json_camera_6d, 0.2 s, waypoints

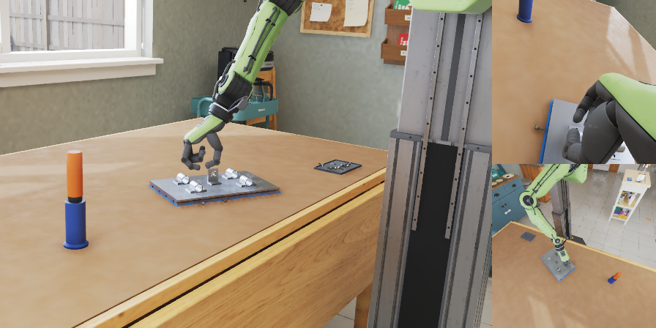R -107 17 1467, 9 98 15, -97 12 -21, 3, tips 18 34 106, 18 61 108, 6 43 74, -10 40 66. Base. Camera 466, 5 -97 -25
{"arm": {"position": [-0.107, 0.017, 1.467], "rotation": [0.226, 0.129, -0.966, -0.970, 0.116, -0.211], "gripper": 0.003, "thumb": [0.018, 0.034, 0.106], "index": [0.018, 0.061, 0.108], "middle": [0.006, 0.043, 0.074], "ring": [-0.010, 0.040, 0.066]}, "base": [0.000, 0.000, 0.000]}

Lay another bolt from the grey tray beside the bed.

{"arm": {"position": [-0.095, 0.003, 1.467], "rotation": [0.151, 0.120, -0.981, -0.980, 0.149, -0.133], "gripper": 0.004, "thumb": [0.018, 0.033, 0.106], "index": [0.018, 0.060, 0.108], "middle": [0.006, 0.043, 0.074], "ring": [-0.010, 0.040, 0.066]}, "base": [0.000, 0.000, 0.001]}
